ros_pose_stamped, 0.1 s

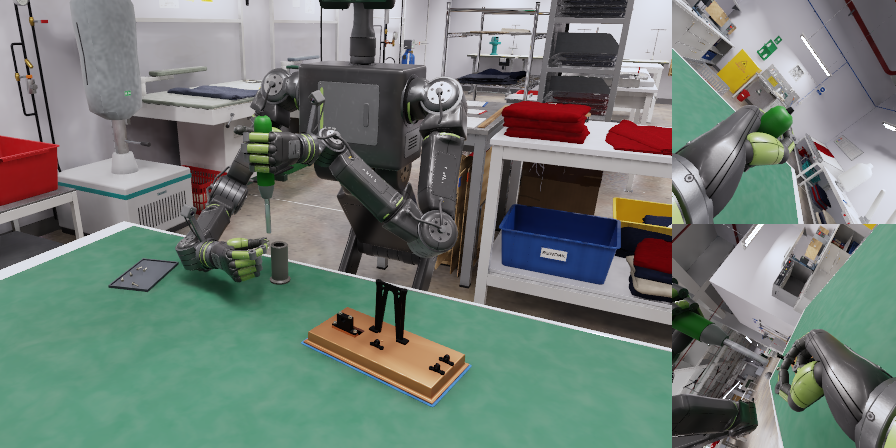R 448 2 137, -46 86 24, 88 47 2, 0, tips 17 38 106, 19 51 107, 7 44 71, -10 41 63, -22 40 57. L 485 -57 352, 57 -82 6, -81 -58 -13, 0, tips 36 -63 103, 20 -36 71, 6 -35 70, -9 -30 65, -21 -29 64. Base. Camera 1270 567 562, -83 -42 -36, -46 89 1
right_pose: {position: {x: 0.4482, y: 0.0022, z: 0.1366}, orientation: {x: -0.311, y: -0.533, z: -0.411, w: 0.671}}
right_gripper: {position: 0.0000}
right_thumb: {thumb_x: 0.0175, thumb_y: 0.0382, thumb_z: 0.1061}
right_index: {index_x: 0.0192, index_y: 0.0515, index_z: 0.1073}
right_middle: {middle_x: 0.0067, middle_y: 0.0436, middle_z: 0.0708}
right_ring: {ring_x: -0.0099, ring_y: 0.0409, ring_z: 0.0628}
right_little: {little_x: -0.0216, little_y: 0.0396, little_z: 0.0569}
left_pose: {position: {x: 0.4850, y: -0.0566, z: 0.3516}, orientation: {x: 0.587, y: -0.355, z: 0.666, w: 0.294}}
left_gripper: {position: 0.0000}
left_thumb: {thumb_x: 0.0355, thumb_y: -0.0630, thumb_z: 0.1029}
left_index: {index_x: 0.0197, index_y: -0.0359, index_z: 0.0707}
left_middle: {middle_x: 0.0059, middle_y: -0.0347, middle_z: 0.0703}
left_ring: {ring_x: -0.0090, ring_y: -0.0302, ring_z: 0.0654}
left_little: {little_x: -0.0212, little_y: -0.0290, little_z: 0.0643}
base: {forward: 0.0000, left: 0.0000, turn_left: 0.000}

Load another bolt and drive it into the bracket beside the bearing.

right_pose: {position: {x: 0.4484, y: 0.0023, z: 0.1365}, orientation: {x: -0.311, y: -0.533, z: -0.411, w: 0.671}}
right_thumb: {thumb_x: 0.0175, thumb_y: 0.0389, thumb_z: 0.1057}
right_index: {index_x: 0.0193, index_y: 0.0505, index_z: 0.1067}
right_middle: {middle_x: 0.0065, middle_y: 0.0439, middle_z: 0.0704}
right_ring: {ring_x: -0.0099, ring_y: 0.0409, ring_z: 0.0623}
right_little: {little_x: -0.0213, little_y: 0.0397, little_z: 0.0565}
left_pose: {position: {x: 0.4862, y: -0.0564, z: 0.3446}, orientation: {x: 0.591, y: -0.355, z: 0.664, w: 0.290}}
left_thumb: {thumb_x: 0.0343, thumb_y: -0.0655, thumb_z: 0.1012}
left_index: {index_x: 0.0217, index_y: -0.0439, index_z: 0.0557}
left_middle: {middle_x: 0.0058, middle_y: -0.0447, middle_z: 0.0562}
left_ring: {ring_x: -0.0107, ring_y: -0.0440, ring_z: 0.0548}
left_little: {little_x: -0.0212, little_y: -0.0389, little_z: 0.0472}
base: {forward: 0.0001, left: -0.0001, turn_left: 0.000}
